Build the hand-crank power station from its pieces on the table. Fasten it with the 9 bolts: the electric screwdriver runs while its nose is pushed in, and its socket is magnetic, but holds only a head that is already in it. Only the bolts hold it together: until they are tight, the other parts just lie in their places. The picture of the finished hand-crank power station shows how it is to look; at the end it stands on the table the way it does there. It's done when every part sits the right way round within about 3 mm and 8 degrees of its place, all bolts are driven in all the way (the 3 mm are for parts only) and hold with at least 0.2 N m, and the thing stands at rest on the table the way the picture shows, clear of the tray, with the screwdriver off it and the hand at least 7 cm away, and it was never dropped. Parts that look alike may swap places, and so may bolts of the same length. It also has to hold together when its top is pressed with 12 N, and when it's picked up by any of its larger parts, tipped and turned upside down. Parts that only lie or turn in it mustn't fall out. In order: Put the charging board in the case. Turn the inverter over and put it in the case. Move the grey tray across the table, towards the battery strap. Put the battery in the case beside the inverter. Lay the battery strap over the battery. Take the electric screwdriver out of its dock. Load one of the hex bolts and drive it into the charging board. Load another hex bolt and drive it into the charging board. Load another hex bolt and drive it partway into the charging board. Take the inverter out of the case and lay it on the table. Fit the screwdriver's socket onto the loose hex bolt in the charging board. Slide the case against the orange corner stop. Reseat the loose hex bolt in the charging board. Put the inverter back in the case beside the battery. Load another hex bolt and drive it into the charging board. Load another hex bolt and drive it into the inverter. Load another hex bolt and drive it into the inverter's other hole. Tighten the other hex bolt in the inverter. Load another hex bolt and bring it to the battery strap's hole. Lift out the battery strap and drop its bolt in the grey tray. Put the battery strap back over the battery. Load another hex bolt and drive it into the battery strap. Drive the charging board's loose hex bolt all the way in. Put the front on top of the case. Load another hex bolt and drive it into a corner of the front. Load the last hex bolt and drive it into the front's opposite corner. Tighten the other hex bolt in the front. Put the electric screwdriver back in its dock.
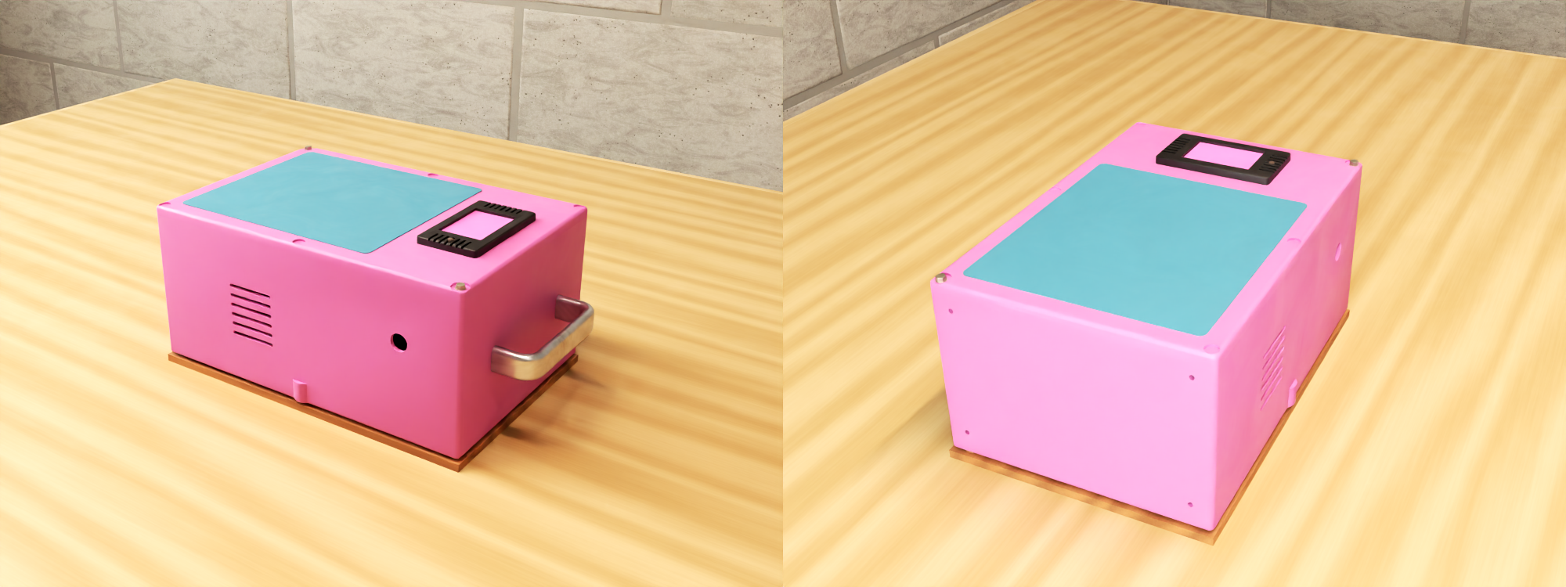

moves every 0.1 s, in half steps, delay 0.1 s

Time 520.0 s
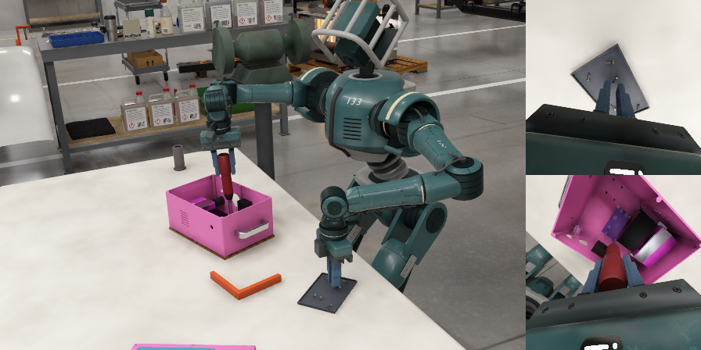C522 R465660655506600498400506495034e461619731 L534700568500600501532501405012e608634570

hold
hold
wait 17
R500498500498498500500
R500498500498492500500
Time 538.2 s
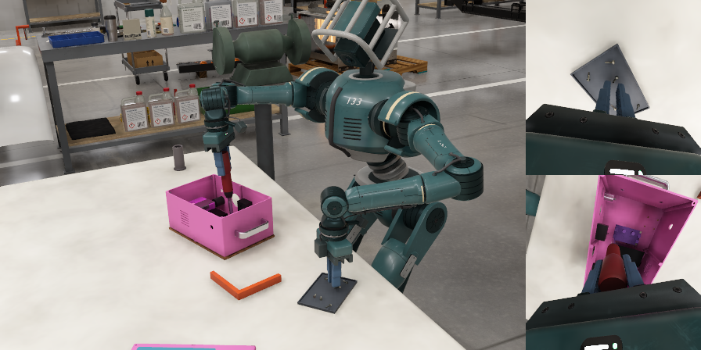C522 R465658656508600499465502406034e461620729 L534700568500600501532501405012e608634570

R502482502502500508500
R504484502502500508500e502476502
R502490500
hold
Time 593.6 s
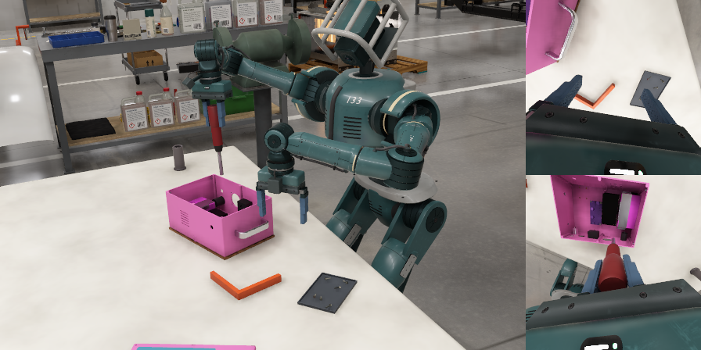C522 R458629675503600496412505547034e465596749 L502668600500600500590500457105e571627573

R468492597502500502500e521496583 L425484573500464500500
R466494599502500502500 L427490573500464500500
R464494603502500502500 L429494573500462502500
R464494603502500502500e523516573 L431496574500462502500
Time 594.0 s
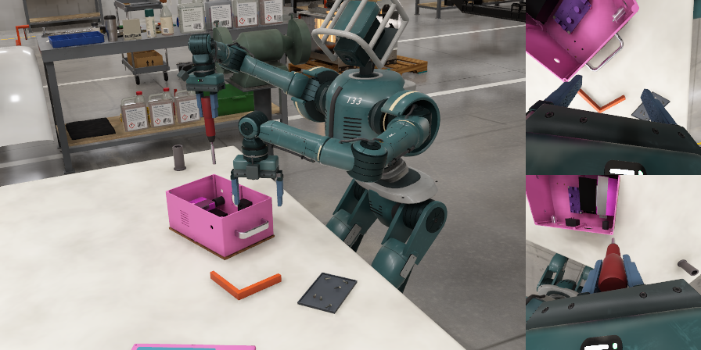C522 R451628696502600497412503547034e468598767 L486665615500600500599500483105e552625582

R464492601502500502500e530504567 L429496573500462502500
R467492591502500502500 L427498573500462502500
R469494583502502502500 L427500573500460502500
R476496565 L429504571500456502500
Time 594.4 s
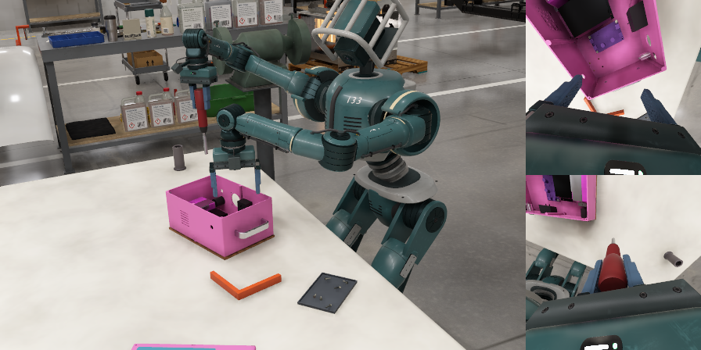C522 R443627717501600498412502547034e474601781 L471664631499600500599501511105e537623596

R484494545 L431508570500452502500
R491496522 L438512564500448502500
R498498508 L442516558500446502500
R500498500 L454516544500452502500
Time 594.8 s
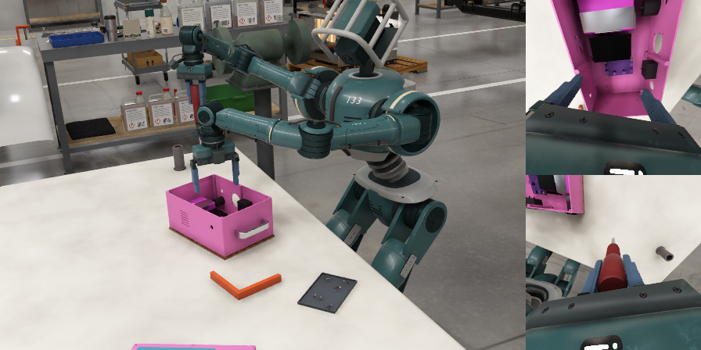C522 R439626728500600498412501547034e476603786 L457665645499600500589501545105e525622616

L471512527500464502500
L486506511500480502500
hold
L498502500
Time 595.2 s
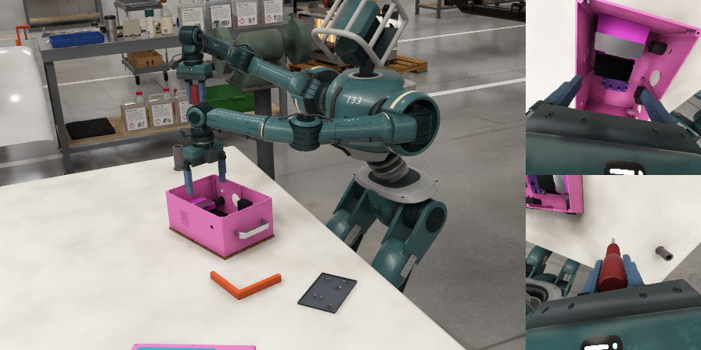C522 R439626728500600498412501547034e476603786 L450668652499600499574501567105e521622628

L500500500500500500500
L500500500
hold
hold
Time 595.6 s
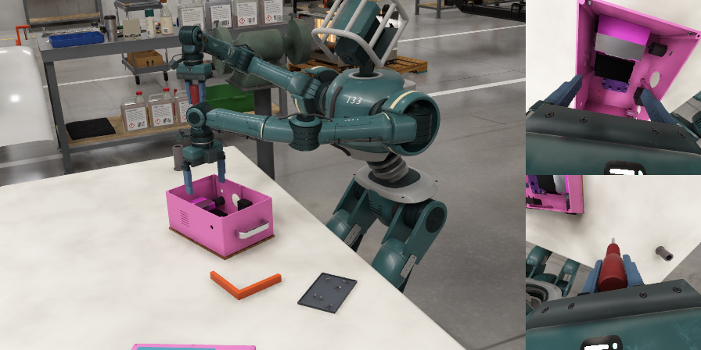C522 R439626728500600498412501547034e476603786 L450668652499600499574501568105e521622629

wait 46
L500504500
L500510500
L500520500
L500532502
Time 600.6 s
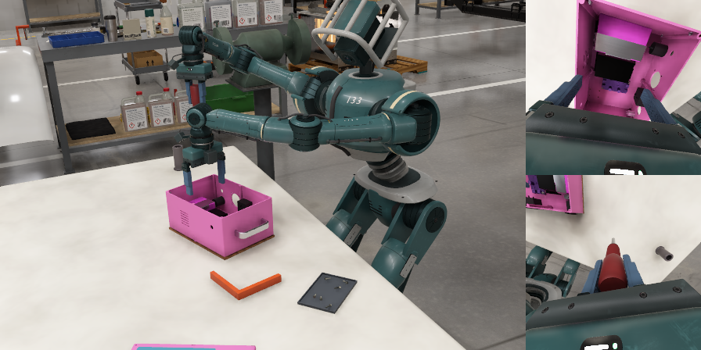C522 R439626728500600498412501547034e476603786 L450669652499600499574501568105e521622628

L500542502502500500500
L500550502
L500550502
L498544502500502500500
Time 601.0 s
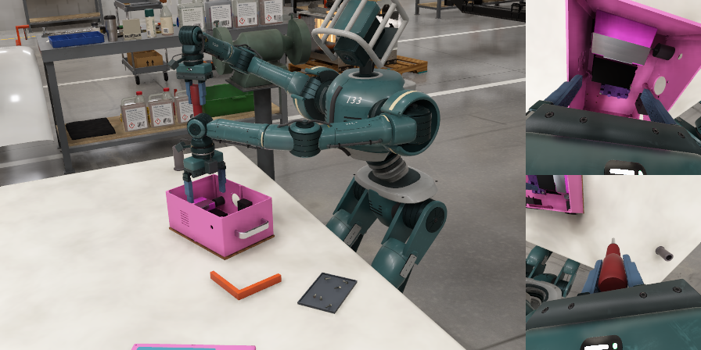C522 R439626728500600498412501547034e476603786 L449677653499600500574501568105e521627628

L498534502
L498524500
L500512498
L500504498
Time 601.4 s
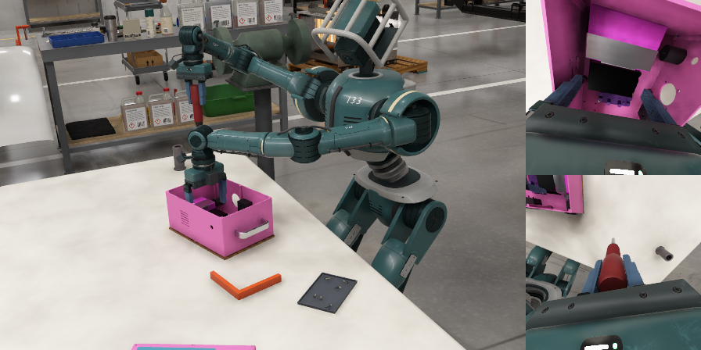C522 R439626728500600498412501547034e476603786 L449685653499600500574500567105e521630629

hold
L500500500
hold
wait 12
L500504500500498498500
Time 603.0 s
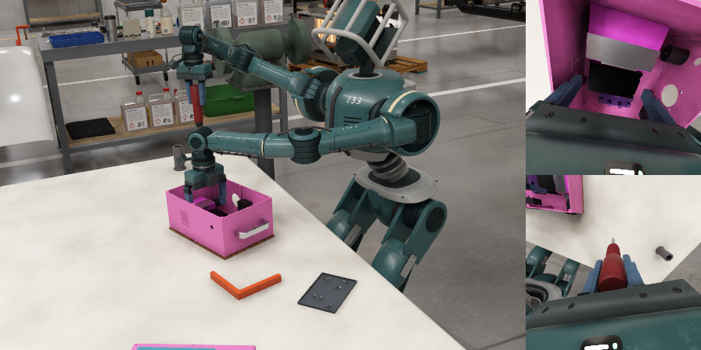C522 R439626728500600498412501547034e476603786 L449686653499600500574501567105e521631629

L500508502500498496500
L500512502
L502512500
L502512500
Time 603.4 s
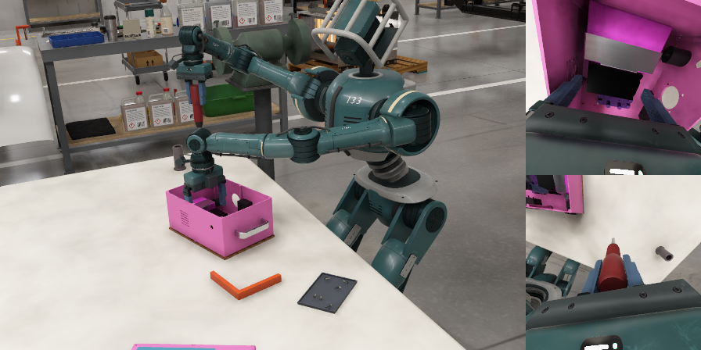C522 R439626728500600498412501547034e476603786 L449688653501600500574499568105e520631631

L500512500
L500512500
L500512500
L500510500
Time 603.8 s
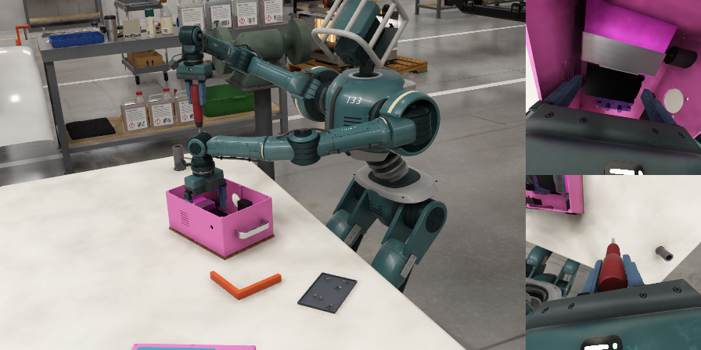C522 R439626728500600498412501547034e476603786 L449690653501600500574499568105e521633631

L500510500
L502512500
L502512500
hold
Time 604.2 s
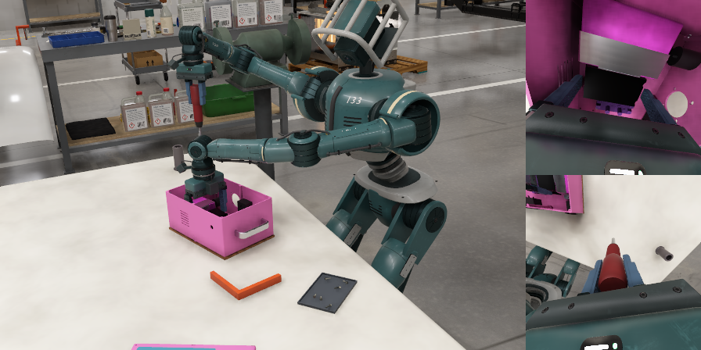C522 R439626728500600498412501547034e476603786 L449693653501600500574499568105e521634631

hold
hold
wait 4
L500500500500500500460
L500500500500500500460
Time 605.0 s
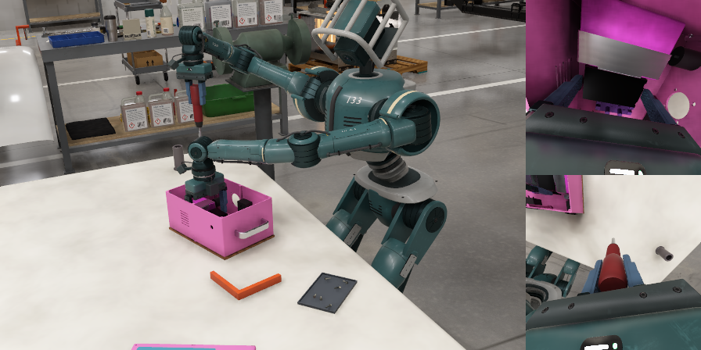C522 R439626728500600498412501547034e476603786 L449693653501600500574499568104e521634631

L500500500500500500460
L500500500500500500490
L500500500500500500490
L500498500500500500490
hold
L500496500
L500494500
hold
L500492500
hold
